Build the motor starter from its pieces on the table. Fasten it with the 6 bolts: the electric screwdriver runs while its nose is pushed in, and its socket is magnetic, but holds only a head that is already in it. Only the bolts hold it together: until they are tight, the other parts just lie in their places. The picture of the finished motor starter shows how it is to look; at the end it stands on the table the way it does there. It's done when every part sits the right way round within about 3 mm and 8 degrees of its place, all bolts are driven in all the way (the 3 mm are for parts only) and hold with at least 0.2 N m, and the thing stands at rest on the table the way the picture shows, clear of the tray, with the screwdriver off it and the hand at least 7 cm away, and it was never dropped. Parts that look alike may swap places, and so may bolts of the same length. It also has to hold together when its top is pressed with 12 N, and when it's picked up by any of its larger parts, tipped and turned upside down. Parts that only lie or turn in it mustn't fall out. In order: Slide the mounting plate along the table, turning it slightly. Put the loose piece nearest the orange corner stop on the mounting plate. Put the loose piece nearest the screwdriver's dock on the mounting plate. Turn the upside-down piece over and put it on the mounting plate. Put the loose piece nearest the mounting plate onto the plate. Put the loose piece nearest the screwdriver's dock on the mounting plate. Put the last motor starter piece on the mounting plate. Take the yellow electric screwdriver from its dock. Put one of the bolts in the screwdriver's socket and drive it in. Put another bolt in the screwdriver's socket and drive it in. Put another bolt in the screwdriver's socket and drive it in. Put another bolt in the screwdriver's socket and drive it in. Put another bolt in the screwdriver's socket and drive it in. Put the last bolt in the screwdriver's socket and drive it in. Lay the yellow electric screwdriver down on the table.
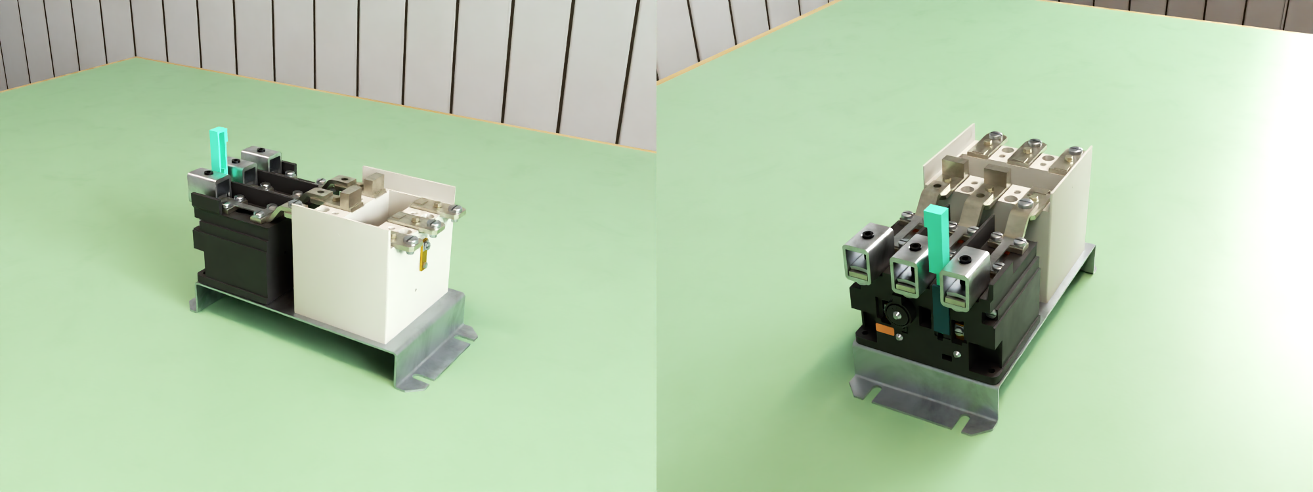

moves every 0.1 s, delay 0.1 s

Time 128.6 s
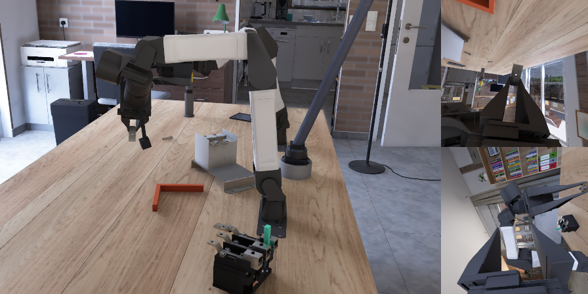C520 R455553551491483402485598484061 L447590537478557579402490480017

R505556521493494526500 L525471546512522521500
R510558523495494523500 L520477535510517517500
R513560524496495519500 L514482524508512514500
R516559521497495514500 L508486517506509511500
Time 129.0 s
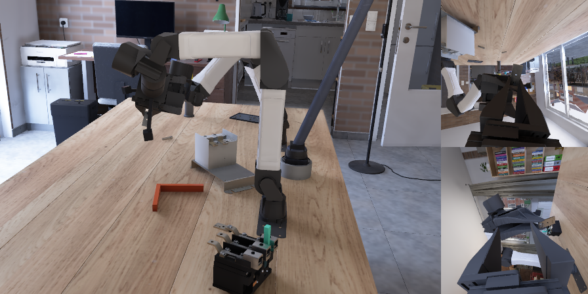C520 R454570555496479402473594481061 L454585547486548586402479495017

R518556510498495508500 L505490512
R517545498498495504500
R511522490496497504500
R505503487494499505500
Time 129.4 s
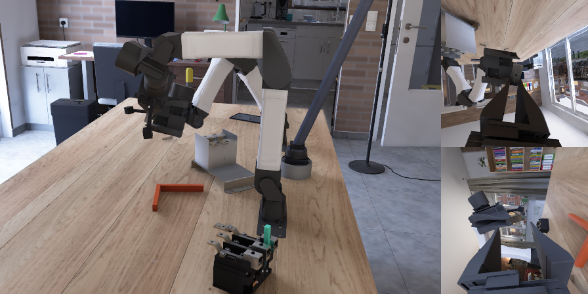C520 R456587558500479402469593480061 L455584549487546588403476499017

R504494486
R501490488
hold
R497492498 L502494504502502504500
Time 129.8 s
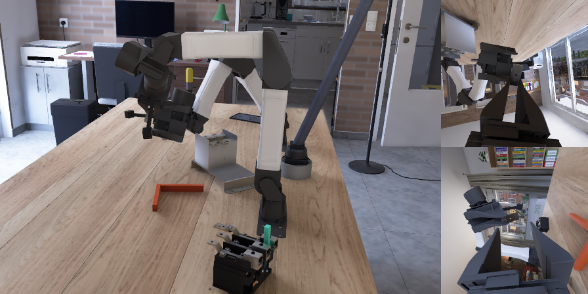C520 R458586555502476403467591477061 L455584549487546588403475499017

R498490501497501503500 L501497502501501502500
R500487503497501504500 L500498501501500500500
R500486503 L500499501
hold
R501487502
L500498501
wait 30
R501488502497500503503
R497498499499501501500
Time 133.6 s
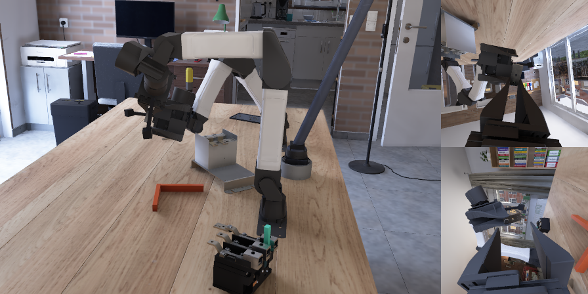C520 R458585555502476403466591476061 L454584549487546588403476498017

R491515493502503497494
R489517488502503496500
R489511483501503497500
R490506478500502498500
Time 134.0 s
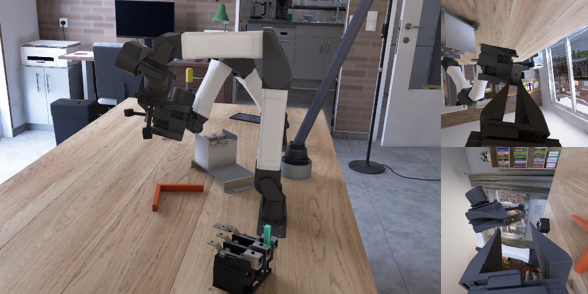C520 R457586554502476403466591477058 L454584549487546588403476498017

R494502475500501499500
R496500476500501500500
R495502479
R494507484
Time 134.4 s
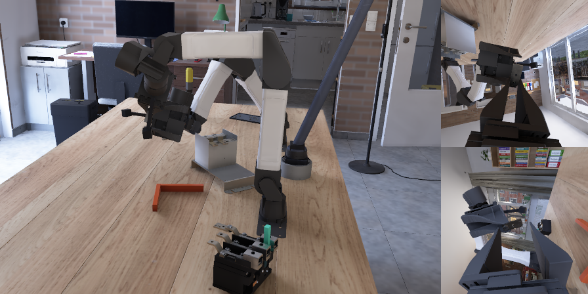C520 R457584549503474403465590475058 L454584549487546588403476498017

R492511488
R492513491
hold
R494504496500502499500
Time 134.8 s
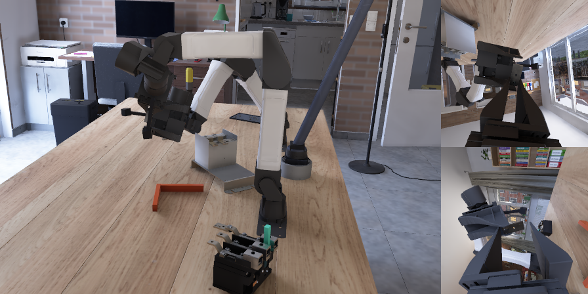C520 R457583547503474403464590475058 L454584549487546588403476498017

R498492499498501502500
R500487501498500503500
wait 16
R504486501497499504500 L501496503502501500500
R509481502496497507500 L502493506505502500500
R510479503495497508500
R507479504495499507500 L500495504503501500500
R505481504495500506500 L499497502501500501500
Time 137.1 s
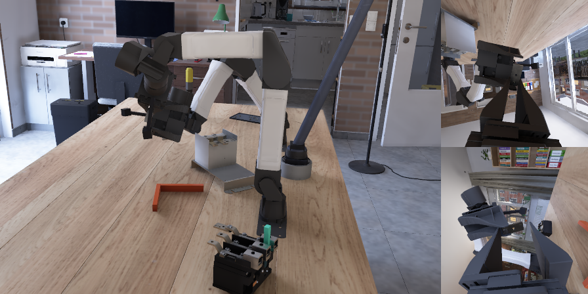C520 R457582547503474403463590475058 L455583549488545588403476499017

hold
R503486502497500504500 L498498501500500501500
R502489501498500502500
R501491501
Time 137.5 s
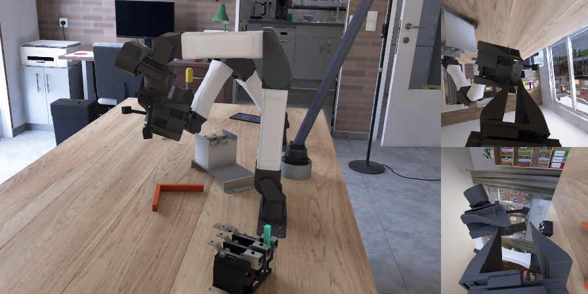C520 R458581547504473404462589473058 L455583549488545589403476499017

R501491501499500501500
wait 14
R501491500499500501460
R501491500499500501460
R501491501499500501460
R501490501498500502490
R501490501498500502490
R502490501498500502490
hold
hold
hold
hold
hold
hold
hold
hold
hold
L498498500500500500515
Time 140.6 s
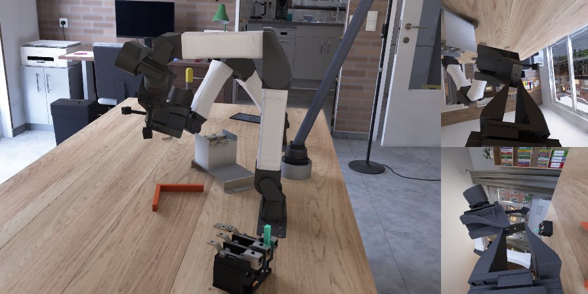C520 R458581547503473404462589474039 L455583549488544589403476499017

L499498500500500500505
hold
L499498501
L499498501500500500506
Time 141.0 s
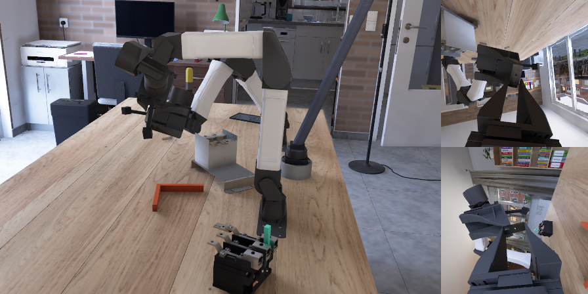C520 R458581547503473404462589474039 L455583549488544589403476499022

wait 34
R502488502 L499497500500500501500
R507476507496499505500 L503489500502500502500
R512463513495497508500 L507481498503501504500
R510468515496497505500 L509480496
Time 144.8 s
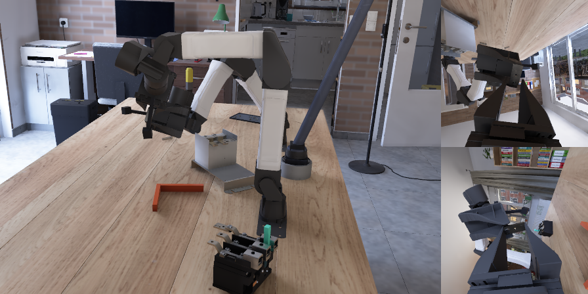C520 R457581548503473404462589474039 L455583549488544589403476499028

R507479514499498501500 L511481493503501503500
R497496514504500490500 L511479488502499503500
R486513511509501477500 L510476482502498503500
R479513501511502466500 L509474479502497504500
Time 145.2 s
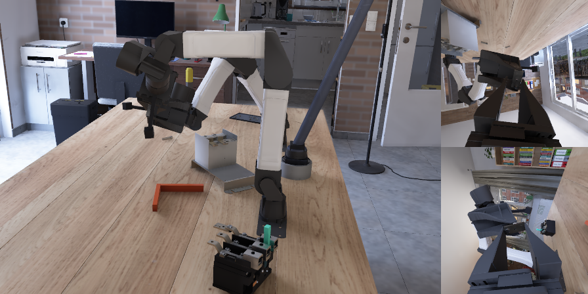C520 R457579550503474404466590474039 L456582546487544589403476497028

R475503489510504459500 L508472478502496505500
R476495483510505455500 L508474482502497506500
R478489482509507454500 L508477488
R484485484508508453500 L507480494
